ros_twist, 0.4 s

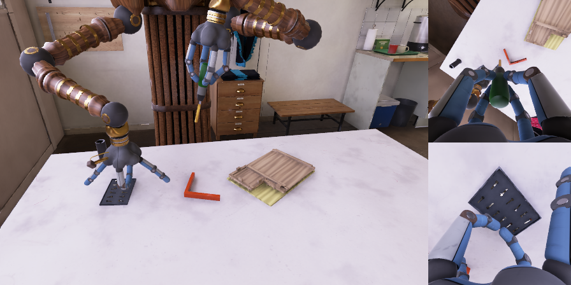R 653 -267 25, 0 0 -100, -99 13 0, 5, tips 0 -12 163, 144 0 159, 0 12 163, -146 0 157. L 598 32 397, 0 -21 -98, -3 98 -21, 29, tips 0 25 178, 25 0 178, 0 -24 178, -24 0 178. Base. Camera 1467 -108 629, -86 18 -48, 19 98 1

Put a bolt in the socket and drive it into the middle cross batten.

right_twist: {linear: {x: -0.004, y: -0.006, z: -0.023}, angular: {x: 0.01, y: 0.01, z: 0.05}}
right_gripper: {position: 0.005}
right_thumb: {thumb_x: 0.000, thumb_y: 0.000, thumb_z: 0.000}
right_index: {index_x: 0.000, index_y: 0.000, index_z: 0.000}
right_middle: {middle_x: 0.000, middle_y: 0.000, middle_z: 0.000}
right_ring: {ring_x: 0.000, ring_y: 0.000, ring_z: 0.000}
left_twist: {linear: {x: 0.000, y: 0.000, z: 0.000}, angular: {x: 0.00, y: 0.00, z: 0.00}}
left_gripper: {position: 0.015}
left_thumb: {thumb_x: 0.000, thumb_y: 0.000, thumb_z: 0.000}
left_index: {index_x: 0.000, index_y: 0.000, index_z: 0.000}
left_middle: {middle_x: 0.000, middle_y: 0.000, middle_z: 0.000}
left_ring: {ring_x: 0.000, ring_y: 0.000, ring_z: 0.000}
cmd_vel: {linear: {x: 0.000, y: 0.000}, angular: {z: 0.000}}
